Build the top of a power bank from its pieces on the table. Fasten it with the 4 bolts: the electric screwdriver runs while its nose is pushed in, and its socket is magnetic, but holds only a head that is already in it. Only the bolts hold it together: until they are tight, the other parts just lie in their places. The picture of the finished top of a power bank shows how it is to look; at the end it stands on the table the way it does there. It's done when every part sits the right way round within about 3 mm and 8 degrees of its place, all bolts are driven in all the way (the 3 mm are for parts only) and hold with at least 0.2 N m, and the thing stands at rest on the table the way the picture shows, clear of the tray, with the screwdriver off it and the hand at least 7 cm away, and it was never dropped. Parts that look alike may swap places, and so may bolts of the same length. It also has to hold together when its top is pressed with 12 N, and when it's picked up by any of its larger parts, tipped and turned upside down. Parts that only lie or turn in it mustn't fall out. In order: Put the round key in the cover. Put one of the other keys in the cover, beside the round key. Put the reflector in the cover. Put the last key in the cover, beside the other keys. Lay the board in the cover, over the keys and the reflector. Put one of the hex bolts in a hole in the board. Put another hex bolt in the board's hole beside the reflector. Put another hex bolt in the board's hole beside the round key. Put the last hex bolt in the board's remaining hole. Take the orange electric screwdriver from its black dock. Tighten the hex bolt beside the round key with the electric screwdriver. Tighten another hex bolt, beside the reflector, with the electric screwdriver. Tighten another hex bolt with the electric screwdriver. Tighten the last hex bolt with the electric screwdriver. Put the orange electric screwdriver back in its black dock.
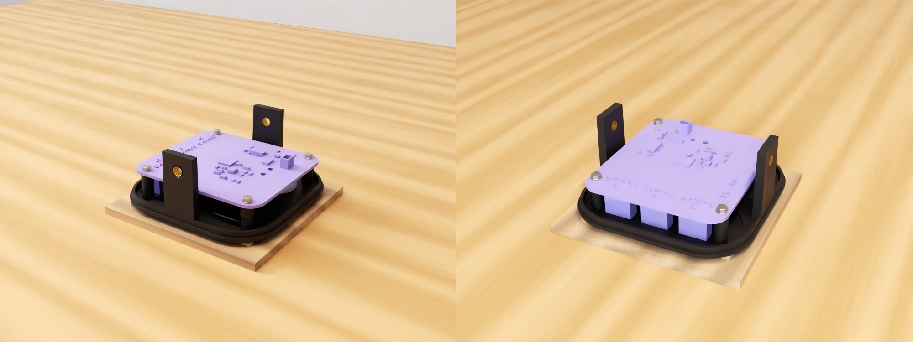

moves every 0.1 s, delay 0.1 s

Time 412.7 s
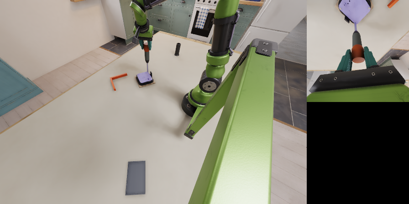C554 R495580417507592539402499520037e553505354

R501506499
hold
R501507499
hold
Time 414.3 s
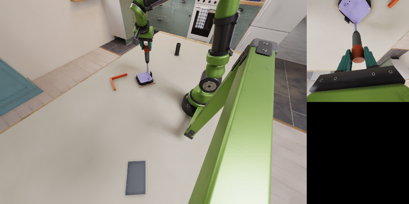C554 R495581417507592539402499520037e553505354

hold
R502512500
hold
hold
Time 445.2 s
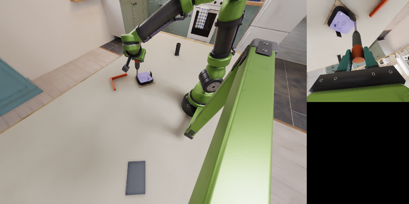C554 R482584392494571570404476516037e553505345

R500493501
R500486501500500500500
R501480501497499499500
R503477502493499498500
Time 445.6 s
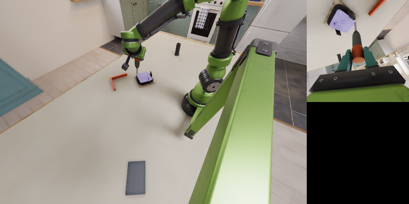C554 R482580392494572570404476516037e554504345

R503478502490499496500
R502482501488498495500
R501487500487497494500
R500490499487497494500
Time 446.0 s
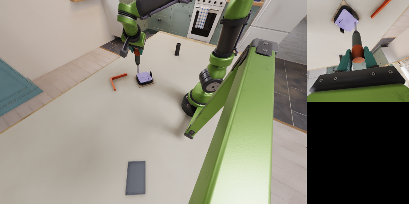C554 R483572392498582556403486517037e558504346

R499494498488497493500
R499497497489497494500
R500500496493498496500
R501501496497498497500
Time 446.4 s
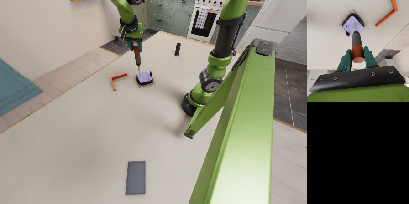C554 R483570391504591541401498514037e555504347

hold
hold
R500500500500500500500
hold
R500499500
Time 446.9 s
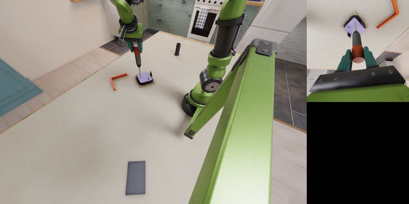C554 R484570390505592540401500513037e555504348

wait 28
R499501500
R499505499
R499509498
R499511498
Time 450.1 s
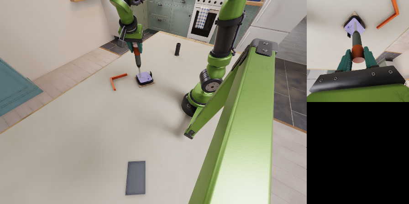C554 R483571390505592540401500513037e554504348

R500512499
R500511500
R500509500
R500507500
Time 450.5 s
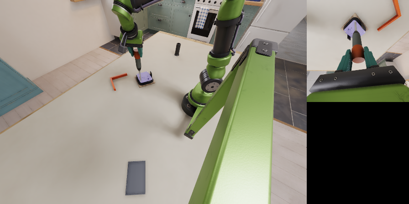C554 R483577390505592540401500513037e553505348

R501505499
R501504499
R502505499
R501507499
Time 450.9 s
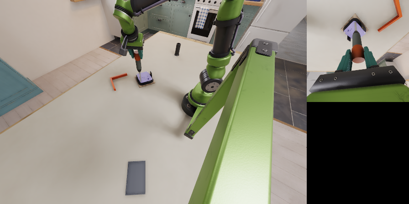C554 R483579390505592540401499513037e553505348

R501507499
R501506499
hold
R501506500
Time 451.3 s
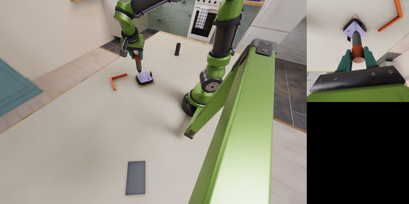C554 R483580390505591540401499513037e553505348

R501507500
hold
R501508500
hold
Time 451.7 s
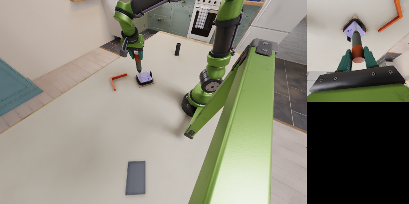C554 R483580390505591540401499513037e553505348

R502507499
R502508499
R502509500
R502509500
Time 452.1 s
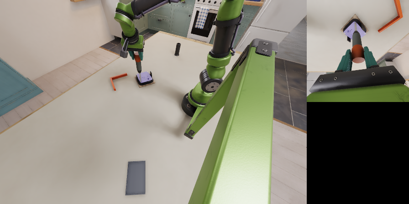C554 R483581389504591540401499513037e553505348

R502510500
R502511499
hold
R502512500
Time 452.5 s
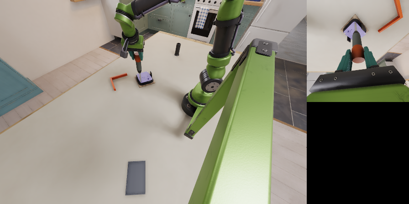C554 R483581389504591540401499513037e553505348

hold
hold
R502512500
R502513500
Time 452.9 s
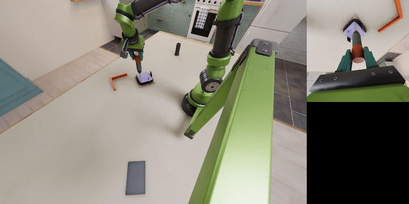C554 R483581389504591540401499513037e553505348

hold
hold
hold
hold
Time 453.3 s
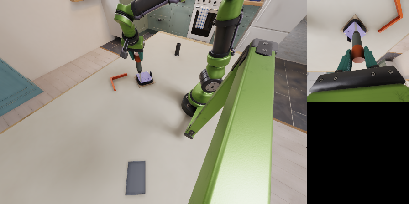C554 R483581389504591541401499513037e553505348

hold
hold
hold
R503512500
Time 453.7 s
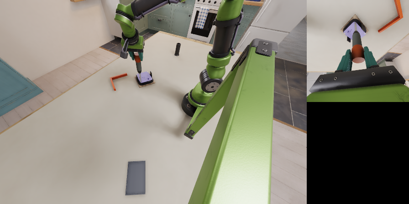C554 R483581389504591541401499512037e553505348

hold
hold
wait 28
R503508502498501500500
R504501504497501501500
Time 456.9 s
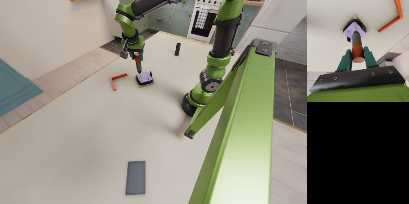C554 R483581390504591541401499513037e553505348

R507498509494500503500
R512499515491500506500
R517502518489500508500
R518504518489500509500
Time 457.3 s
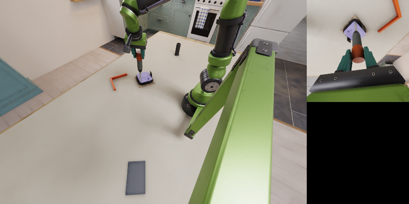C554 R486580393499595533401494513037e557504349

R517506518489500508500
R516507517489500508500
R513506514490500506500
R509505509493500504500
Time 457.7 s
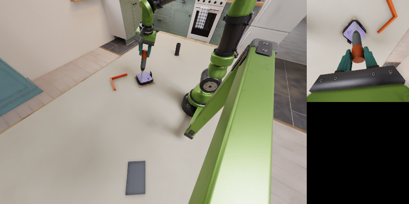C554 R493582401484597515403482515037e563503349

R505503505495500502500
R503501501497500501500
R501497500
R501491499
